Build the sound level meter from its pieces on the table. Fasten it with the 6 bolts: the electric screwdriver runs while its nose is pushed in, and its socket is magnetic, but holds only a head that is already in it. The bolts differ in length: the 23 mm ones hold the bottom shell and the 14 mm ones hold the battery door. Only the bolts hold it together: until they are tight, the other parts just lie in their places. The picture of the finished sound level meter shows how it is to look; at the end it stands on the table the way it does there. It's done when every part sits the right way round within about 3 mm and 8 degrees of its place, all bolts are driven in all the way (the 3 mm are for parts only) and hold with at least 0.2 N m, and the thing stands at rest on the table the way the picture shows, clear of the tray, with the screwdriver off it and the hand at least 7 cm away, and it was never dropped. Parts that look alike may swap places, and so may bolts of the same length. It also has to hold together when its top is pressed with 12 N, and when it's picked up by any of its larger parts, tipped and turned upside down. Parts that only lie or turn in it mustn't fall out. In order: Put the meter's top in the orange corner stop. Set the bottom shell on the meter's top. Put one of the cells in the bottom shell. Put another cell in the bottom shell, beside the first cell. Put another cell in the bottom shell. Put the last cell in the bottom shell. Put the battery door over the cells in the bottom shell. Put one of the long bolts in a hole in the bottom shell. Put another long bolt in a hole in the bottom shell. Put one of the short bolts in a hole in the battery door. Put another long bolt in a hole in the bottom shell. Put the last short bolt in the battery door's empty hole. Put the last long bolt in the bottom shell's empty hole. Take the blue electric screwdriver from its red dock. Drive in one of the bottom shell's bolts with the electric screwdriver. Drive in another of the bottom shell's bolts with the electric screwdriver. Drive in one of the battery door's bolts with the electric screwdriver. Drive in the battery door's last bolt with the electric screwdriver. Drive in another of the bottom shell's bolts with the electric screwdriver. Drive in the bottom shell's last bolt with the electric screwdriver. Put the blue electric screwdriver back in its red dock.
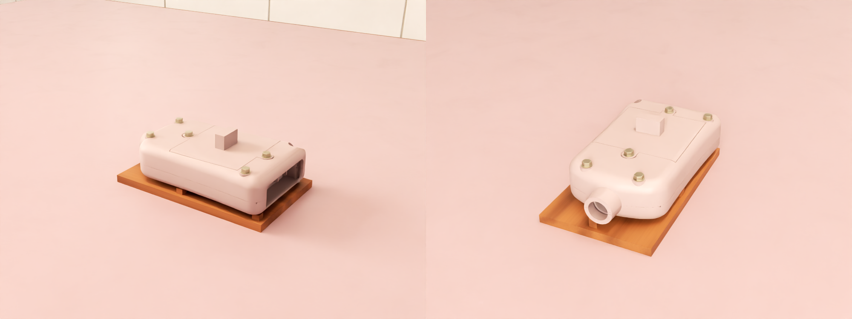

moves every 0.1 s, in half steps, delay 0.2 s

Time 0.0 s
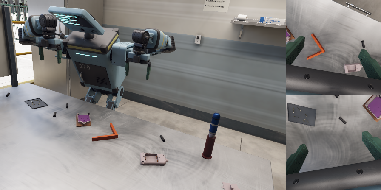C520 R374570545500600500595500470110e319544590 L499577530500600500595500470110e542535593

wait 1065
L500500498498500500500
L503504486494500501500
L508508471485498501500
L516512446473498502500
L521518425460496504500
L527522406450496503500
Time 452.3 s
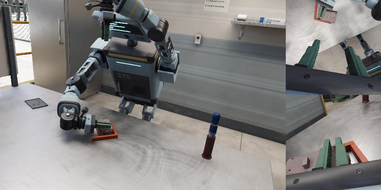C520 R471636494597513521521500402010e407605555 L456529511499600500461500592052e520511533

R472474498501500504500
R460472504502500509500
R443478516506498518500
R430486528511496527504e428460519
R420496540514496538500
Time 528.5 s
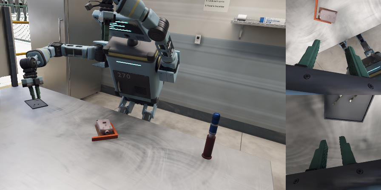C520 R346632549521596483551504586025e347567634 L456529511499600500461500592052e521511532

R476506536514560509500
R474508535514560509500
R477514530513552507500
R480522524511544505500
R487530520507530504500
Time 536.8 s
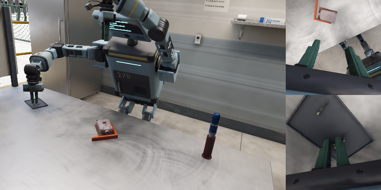C520 R336647562501600495597500525011e348570638 L456529511499600500461500592052e521511533

R500508500
hold
hold
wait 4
R500504500500500500489
hold
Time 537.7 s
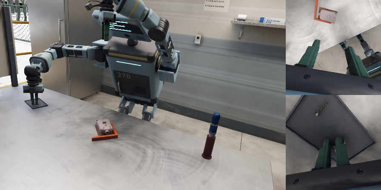C520 R336648562501600495597500525011e348570637 L456529511499600500461500592052e521511533

hold
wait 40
R500496500
R500488500
R502472498500498500500
R507458497500494500500
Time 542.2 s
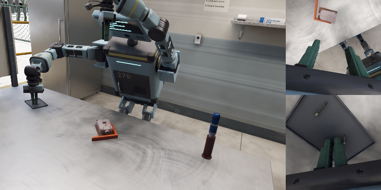C520 R336647562501600495597500525006e348570638 L456529511499600500461500592052e521511533

R518454494497486497500
R529458490493474492500
R544468485492460490500
R556476479488450489500
R564480477486444489500
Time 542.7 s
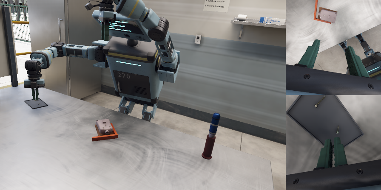C520 R341637560506599492592498539006e348568640 L456529511499600500461500592052e521511533

R567482476484442488500
R567486476482442488500
R567486476480442489500
R566486478477444491500
R566486478475444491500
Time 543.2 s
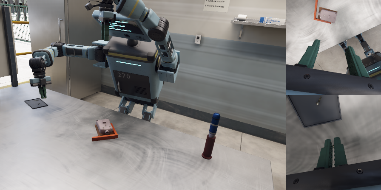C520 R359632554522596485559499581006e348568638 L456529511499600500461500592052e521511533

R567486476473444492500
R567486476471446492500
R567488476471446494500
R565488475468448495500e498496483
R567488476464450494500
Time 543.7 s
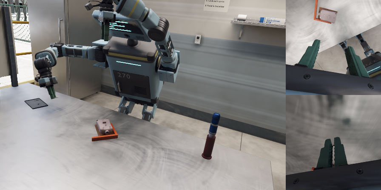C520 R377628547539589478511519597006e347569635 L456529511499600500461500592052e521511533

R566490478462450496500
R566492480462450498500
R564488477462452498500
R564490477460454497500
R566492478457454499500
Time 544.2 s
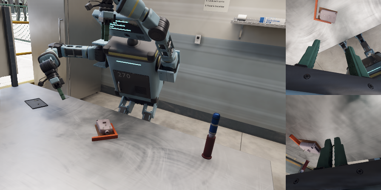C520 R395625541554579472467551580006e347570630 L456529511499600500461500592052e521510532

R566492478455458498500e500506473
R567494476453460500500
R564494477451460501500
R564496477451462500500
R564498477451464501500
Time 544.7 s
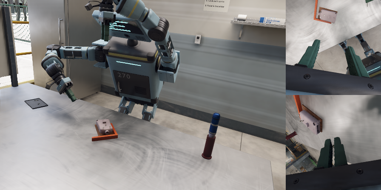C520 R414623534567566466443575534006e347573622 L456529511500600500461500592052e521511533

R562496477448466503500
R562496477446468503500
R564498479446470503500
R564500479446472503500
R564500477444472504500
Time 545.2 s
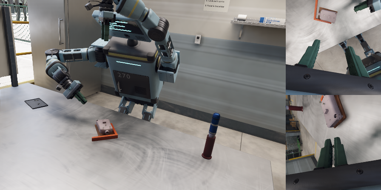C520 R431622528578550462440576476006e349581613 L456529511499600500461500592052e521511533

R564500477442476504500
R564500477442478504500
R564502479441480506500
R564502479441484506500
R560506478442486504500
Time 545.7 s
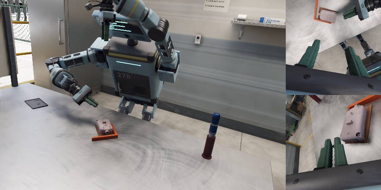C520 R449622522586532460449548428006e355596603 L456529511499600500461500592052e521511533

R556510479446486505500
R546516486456490505500e540558486
R535520491469492503500
R520520494481496502500
R507516497492498500500
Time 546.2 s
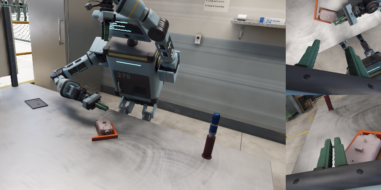C520 R464625517590516459458506409006e366613599 L456529511499600500461500592052e521511533

R502510500
hold
hold
hold
hold
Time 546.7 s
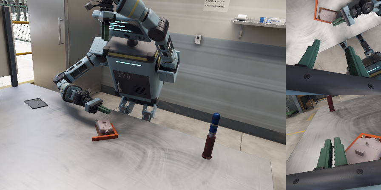C520 R466627516591514460460500408006e368616599 L456529511499600500461500592052e521511533

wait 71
R499502496
R497506493
R497512495
R498514498
R500514498
R500512500
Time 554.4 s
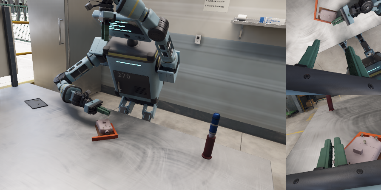C520 R465630515591514460460500408006e369618600 L456529511499600500461500592052e521511533

R500510500
R498506500
R500504500
R500504500
hold
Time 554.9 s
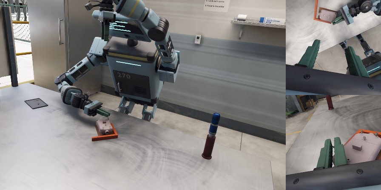C520 R465632515591514460460500408006e370619600 L456529511499600500461500592052e521511533

hold
hold
hold
hold
hold
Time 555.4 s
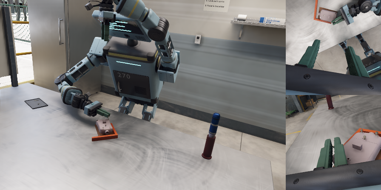C520 R465632515591514460460500408006e370619600 L456529511499600500461500592052e521511533

R500504500
R500506500
R500510500
R500514500
R502514500
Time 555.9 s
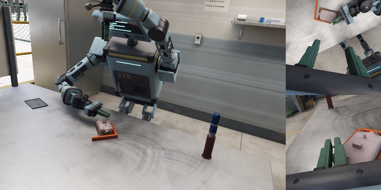C520 R465633515591514460460500408006e371620600 L456529511499600500461500592052e521511533

R502510500
R500506500
R500502500500500500514
R500502500500500500504
hold
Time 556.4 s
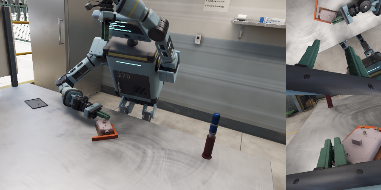C520 R465636515591514460460500408016e372621601 L456529511499600500461500592052e521511533

hold
hold
hold
hold
hold
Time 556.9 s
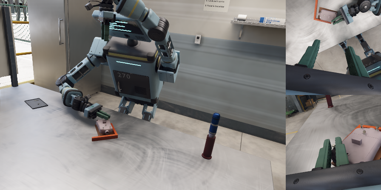C520 R465636515591514460460500408010e372621601 L456529511499600500461500592052e521511533

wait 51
R500498500
R495494503
R489486506
R482478506
R471470510502500502500
R458470515507498508500
R442478522513496513500
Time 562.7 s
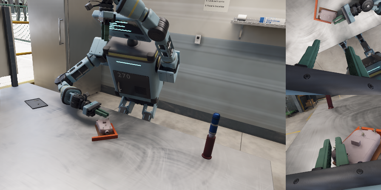C520 R461631517591515460460500409010e368618603 L456529511499600500461500592052e521511533

R427488525519496518505
R414500530524496524500
R405506532529498527500e455420527
R401506534532500530500
R399504533532504530500
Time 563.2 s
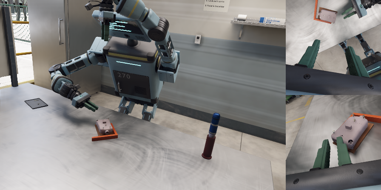C520 R440629524586538468461511409015e355599609 L456529511499600500461500592052e521511533

R399506533532508530500
R399504531532510530504
R397502531532514530500
R395504530530516529503
R395504530530520529500
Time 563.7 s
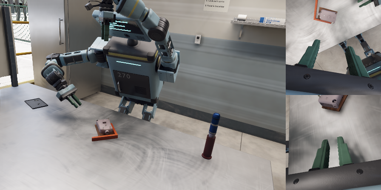C520 R412630533569568477448525418019e349584618 L456529511499600500461500592052e521510532

R397504531529522529500
R397504533529526529500
R396502535529528529504
R398502535527530528500
R398502535525532528500
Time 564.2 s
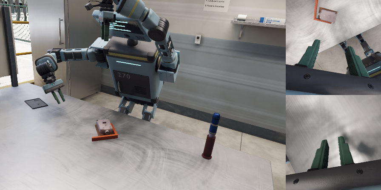C520 R381631543541590487423527443025e347576626 L456529511499600500461500592052e521510532

R400506537524536530500
R401508540522538529500
R403512542520540529500
R409516542518540529504
R422524538517534526500
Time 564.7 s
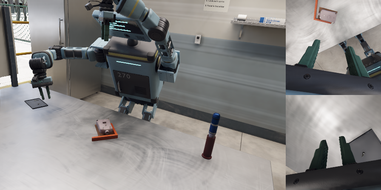C520 R356632553516599496404514475025e347573632 L456529511499600500461500592052e521510532

R440532530514526519497e499494504
R465536519508516512500
R481534510503508507500
R493530505
R498518500
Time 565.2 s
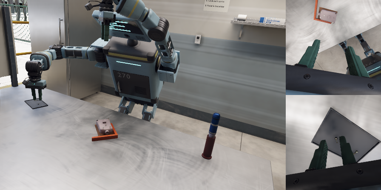C520 R342641560500600505400500498026e347573633 L456529511499600500461500592052e521511533

hold
R502502500
hold
hold
hold
hold
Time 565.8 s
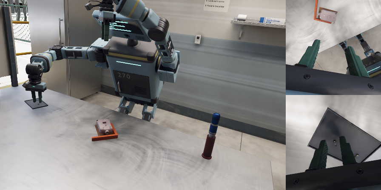C520 R342643560500600505400500498026e347573633 L456529511499600500461500592052e521511533

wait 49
R500500500500502500495
R500504500
R498510502500502500494
R498516502
R498520502500502502500
R500518500
R500514500
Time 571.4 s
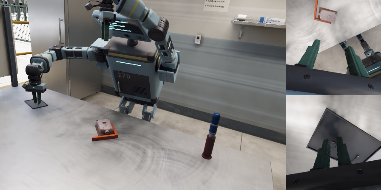C520 R341646560500600505400500499015e347574633 L456529511499600500461500592052e521511533

R500510500
R500506500
R500504500
hold
hold
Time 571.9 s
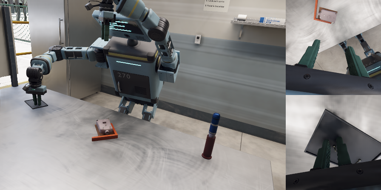C520 R341648560500600504400500500015e347574633 L456529511499600500461500592052e521511533

hold
hold
hold
R500504500502500500486
hold
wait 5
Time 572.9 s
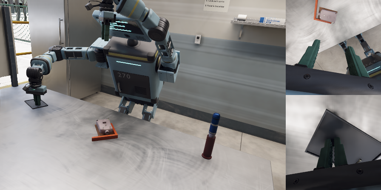C520 R342648560500600505400500500006e347575632 L456529511499600500461500592052e521511533

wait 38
R498498502
R498490502
R500472498498500498500
R505458495498498498500
R520454484495494495500
R537456471492488490500
R555462457487480485500
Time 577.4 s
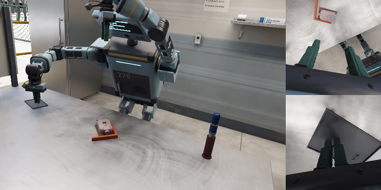C520 R343640559501600503400502498006e347573633 L456529511499600500461500592052e521511533

R572470444481476482500
R583476438480474479500
R587480437478472477500
R591486438477470474500
R592490442477472474500
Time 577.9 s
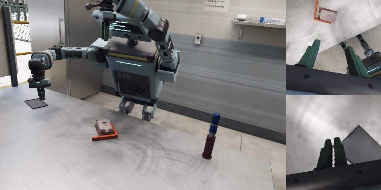C520 R363632544519598489405516474006e347574627 L456529511499600500461500592052e521511533

R594494445476474476500e503510468
R597494448475474476500
R599494452475474476500
R600496456473474476500
R601494461473476476500
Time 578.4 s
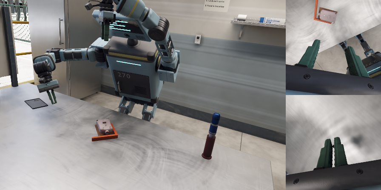C520 R389630529545586477420527446006e348579617 L456529511499600500461500592052e521510532

R602494465473476474500
R603494467471476473500e511532468
R603494471469478473500
R604494476469482475500
R605494478467484474500
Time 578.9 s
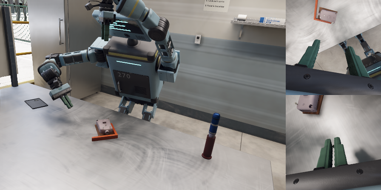C520 R415629520567568470440527424006e351588609 L456529511500600500461500592052e521511533

R607496480465484474500
R606496484465488474500
R599496487465492474500
R591498487466494476500
R574504491473498482500
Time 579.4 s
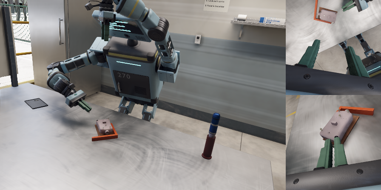C520 R444627515585538464457512411006e360605602 L456529511499600500461500592052e521511533

R554510495480500487500
R529514496487500493500
R513516499e511512498
R504510501
R500504500
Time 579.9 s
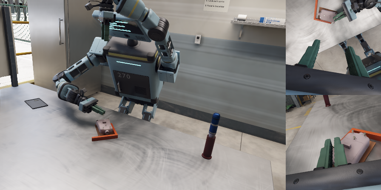C520 R459629513590519460459500409006e368616600 L456529511499600500461500592052e521511533

hold
hold
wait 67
R498502498
R497504497
R497508495
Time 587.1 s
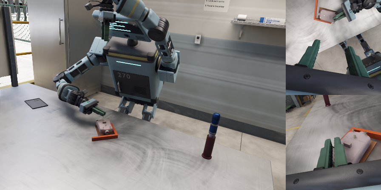C520 R459630513590520460459500409006e368616600 L456529511499600500461500592052e521511533

R499514496
R498516498
R500514500
R500510500
R500506500
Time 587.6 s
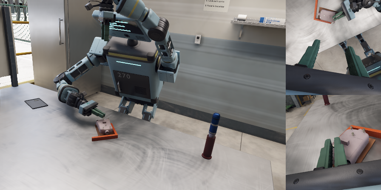C520 R458633512590520460459500409006e369618601 L456529511499600500461500592052e521511533

R500504500
hold
hold
hold
hold
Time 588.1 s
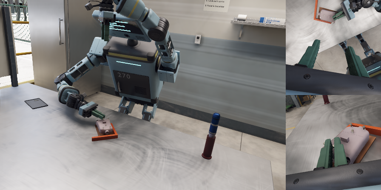C520 R458634512590520460459500409006e370618601 L456529511499600500461500592052e521511533

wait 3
R500502500
R500504500
R500508500
R500508500
R500508500
